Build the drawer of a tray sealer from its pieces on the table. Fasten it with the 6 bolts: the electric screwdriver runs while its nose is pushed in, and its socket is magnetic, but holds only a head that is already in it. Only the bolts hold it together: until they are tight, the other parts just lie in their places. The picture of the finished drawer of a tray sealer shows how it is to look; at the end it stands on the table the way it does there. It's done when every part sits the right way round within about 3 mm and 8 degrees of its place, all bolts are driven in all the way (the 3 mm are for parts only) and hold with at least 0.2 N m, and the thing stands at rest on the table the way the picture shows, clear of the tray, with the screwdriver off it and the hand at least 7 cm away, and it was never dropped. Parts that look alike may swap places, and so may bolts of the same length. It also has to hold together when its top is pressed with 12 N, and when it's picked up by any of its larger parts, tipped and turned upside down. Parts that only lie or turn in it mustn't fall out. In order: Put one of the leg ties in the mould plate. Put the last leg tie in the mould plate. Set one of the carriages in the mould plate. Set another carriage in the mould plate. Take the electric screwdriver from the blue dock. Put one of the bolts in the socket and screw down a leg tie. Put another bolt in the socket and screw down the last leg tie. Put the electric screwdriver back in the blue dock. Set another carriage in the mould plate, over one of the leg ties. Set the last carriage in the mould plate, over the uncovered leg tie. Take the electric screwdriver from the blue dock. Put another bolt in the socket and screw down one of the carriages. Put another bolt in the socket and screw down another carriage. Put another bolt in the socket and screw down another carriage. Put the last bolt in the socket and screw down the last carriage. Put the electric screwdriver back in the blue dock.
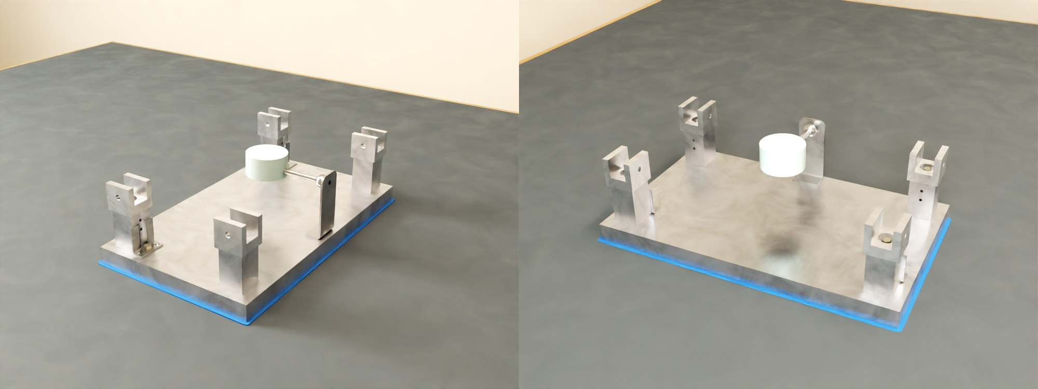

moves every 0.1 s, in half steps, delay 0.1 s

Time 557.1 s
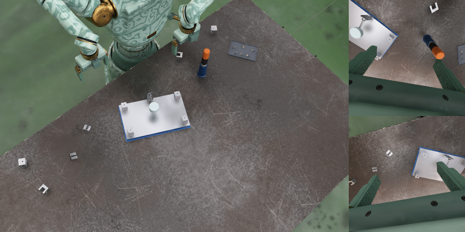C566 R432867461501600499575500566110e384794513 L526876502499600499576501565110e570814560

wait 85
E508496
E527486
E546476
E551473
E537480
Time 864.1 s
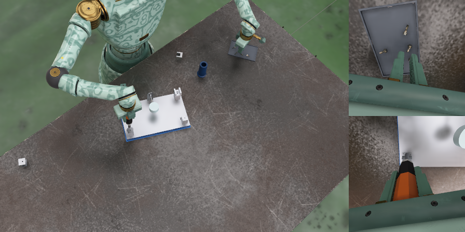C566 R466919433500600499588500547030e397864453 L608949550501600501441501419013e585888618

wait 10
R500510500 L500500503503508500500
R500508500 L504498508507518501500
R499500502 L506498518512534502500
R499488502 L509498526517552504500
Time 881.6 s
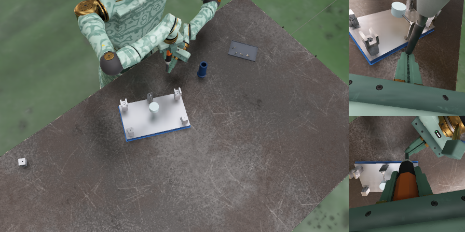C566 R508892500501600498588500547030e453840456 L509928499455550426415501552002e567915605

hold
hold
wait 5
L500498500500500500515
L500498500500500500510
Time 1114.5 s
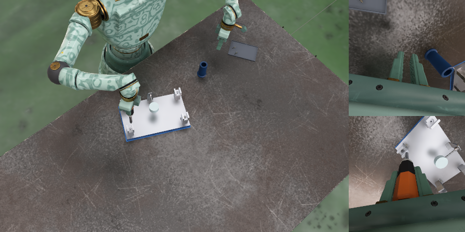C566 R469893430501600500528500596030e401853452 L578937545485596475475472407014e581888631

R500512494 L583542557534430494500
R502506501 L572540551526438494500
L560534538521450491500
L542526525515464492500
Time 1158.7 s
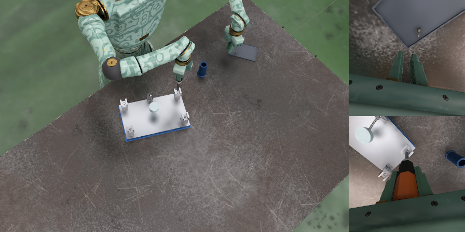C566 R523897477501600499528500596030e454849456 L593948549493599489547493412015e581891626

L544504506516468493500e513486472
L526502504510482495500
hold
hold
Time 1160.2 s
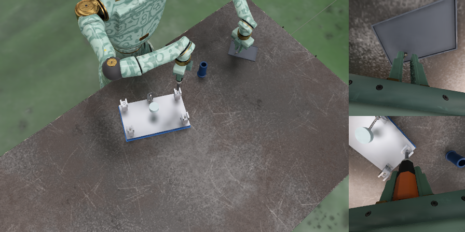C566 R523897477501600499528500596030e454849456 L603949551499600501568501427015e584890620

R500506503
R497510503
R497512503
R499510502
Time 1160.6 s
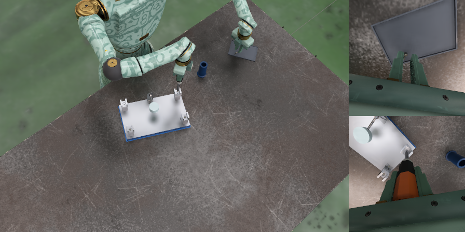C566 R523899477501600499528500596030e454850456 L603949551499600501568501427015e584890620

R499506502
R499502502
R499500502
hold
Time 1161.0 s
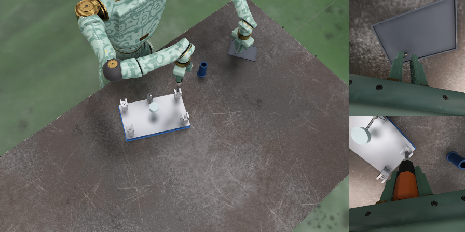C566 R523901477501600499528500596030e454851456 L603949551499600501568501427015e584890620

hold
hold
hold
hold
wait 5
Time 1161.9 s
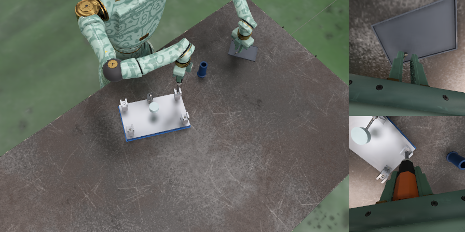C566 R523901477501600499528500596030e454851456 L603949551499600501568501427015e584890620

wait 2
R500500500
R500502500
R499504502
R497504503
R497504503
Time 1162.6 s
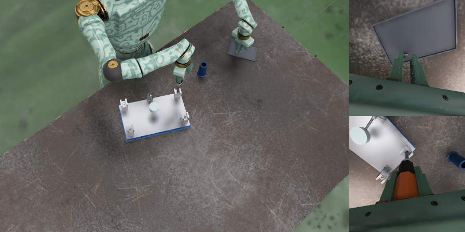C566 R523903477501600499528500596030e455852456 L603949551499600501568501427015e584890620

R499498502
hold
hold
hold
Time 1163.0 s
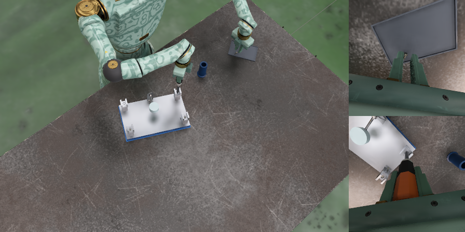C566 R523903477501600499528500596030e455852456 L603949551499600501568501427015e584890620

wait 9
R497494500
hold
R498494499
R498494499
R498496499
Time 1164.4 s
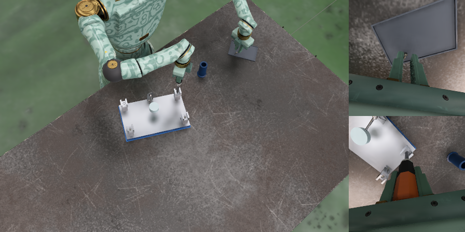C566 R523902477501600499528500596030e454852456 L603949551499600501568501427015e584890620

R500500500
R500502500
R500504503
R499504502
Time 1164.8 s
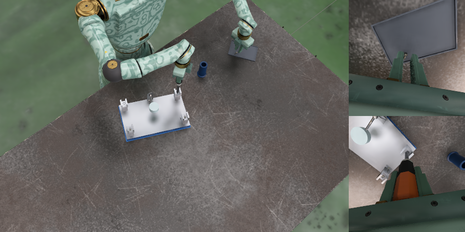C566 R523903477501600499528500596030e454852456 L603949551499600501568501427015e584889620

R499496502
hold
R500498500
hold
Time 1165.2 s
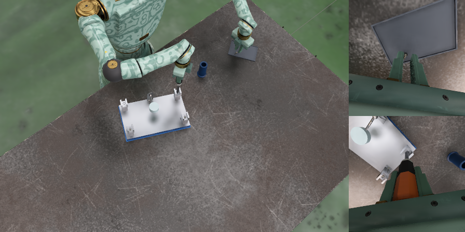C566 R523902477501600499528500596030e454852456 L603949551499600501568501427015e584890620

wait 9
R499496502
hold
R499494502
R499494502
hold
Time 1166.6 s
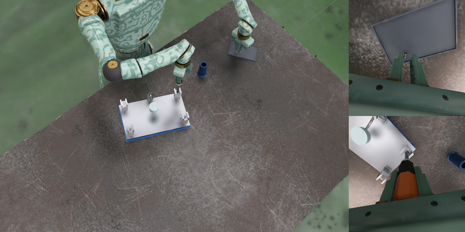C566 R523902477501600499528500596030e454852456 L603949551499600501568501427015e584890620

R499498502
R500500503
R500504503
R499506502
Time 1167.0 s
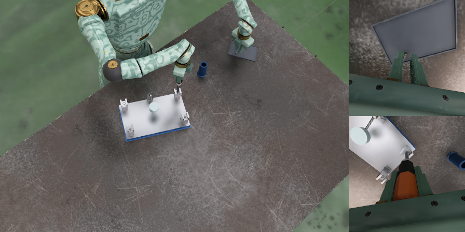C566 R523903477501600499528500596030e454852456 L603949551499600501568501427015e584889620

R499496502
hold
R500498500
hold
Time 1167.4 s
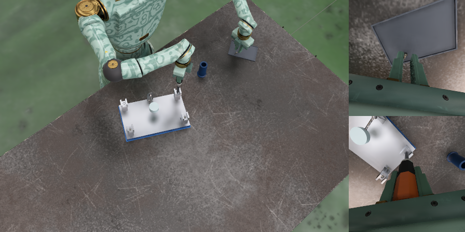C566 R523903477501600499528500596030e455852456 L603949551499600501568501427015e584890620

hold
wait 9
R497496500
R497494500
hold
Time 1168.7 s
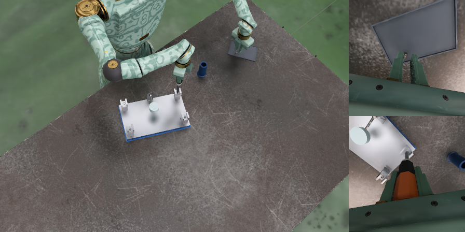C566 R523902477501600499528500596030e454852456 L603949551499600501568501427015e584889620

hold
R500500500
R500502500
R499504502
R499496502
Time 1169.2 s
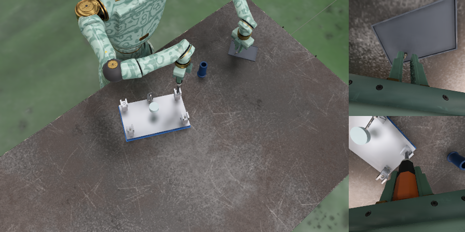C566 R523903477501600500528500596030e454852456 L603949551499600501568501427015e584889620

hold
hold
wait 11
R500496500
R500494500
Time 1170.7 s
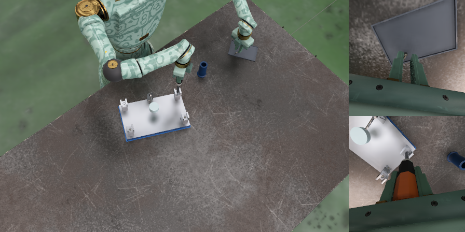C566 R523902477501600499528500596030e454852456 L603949551499600501568501427015e584890620

R499494502
hold
R496500502
R499502502
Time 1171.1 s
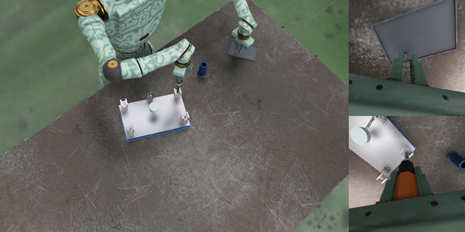C566 R523902477501600499528500596030e454851456 L603949551499600501568501427015e584889620

R499504502
R499504502
R499506502
R499506502
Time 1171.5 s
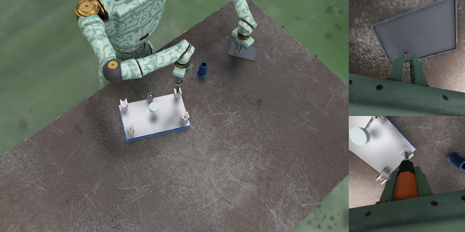C566 R523904477501600499528500596030e454852456 L603949551499600501568501427015e584890620

R499506502
R500504500
R499496502
hold
